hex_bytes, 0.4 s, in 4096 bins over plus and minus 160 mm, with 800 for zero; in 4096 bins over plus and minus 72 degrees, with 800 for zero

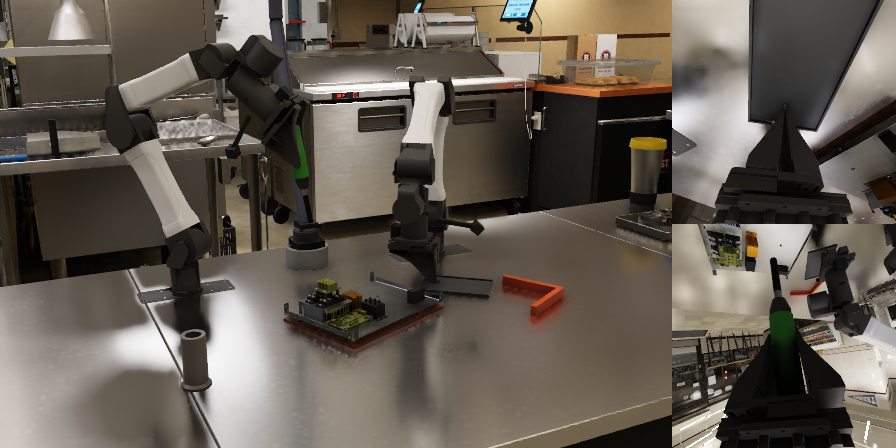R -78 257 1396, 73 66 -17, 27 -5 96, 30. L 201 532 1489, 0 100 1, -31 1 -95, 1. Camera 1307, 0 26 96, 100 2 0

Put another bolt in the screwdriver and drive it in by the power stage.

7FD8017FD800800800BAA7FF7F17C380C7FF800FFF
